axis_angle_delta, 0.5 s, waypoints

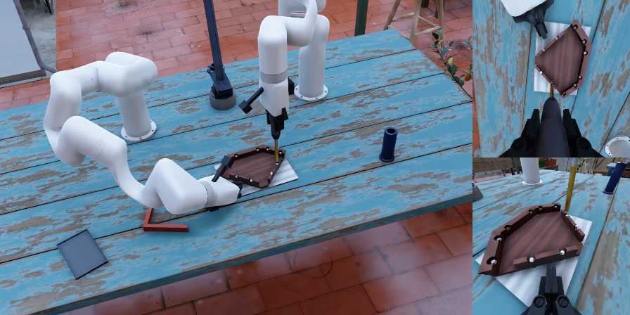R 480 -81 31, -48 71 -52, 83 56 0, 0. L 424 69 206, 1 1 -100, -98 -17 -1, 33. Camera 1536 -289 1113, -73 15 -67, 27 96 -7

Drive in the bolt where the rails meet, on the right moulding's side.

right position: -0.1 -0.2 -1.0; rotation: -0.84 -0.22 -0.51 0.7
left position: 3.2 -3.1 0.6; rotation: 0.91 0.18 -0.37 0.2; gripper: 0.0
